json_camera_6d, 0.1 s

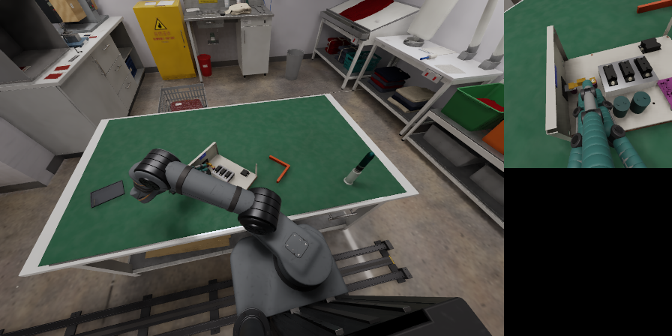R -245 -2 856, 48 -28 83, 86 -4 -51, 9. Base. Camera 766, 0 -60 -80
{"arm": {"position": [-0.245, -0.002, 0.856], "rotation": [-0.174, -0.959, -0.224, 0.859, -0.036, -0.510], "gripper": 0.009}, "base": [0.000, 0.000, 0.000]}

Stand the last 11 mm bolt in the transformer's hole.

{"arm": {"position": [-0.247, 0.001, 0.858], "rotation": [-0.200, -0.944, -0.261, 0.844, -0.031, -0.535], "gripper": 0.006}, "base": [0.000, 0.000, 0.000]}
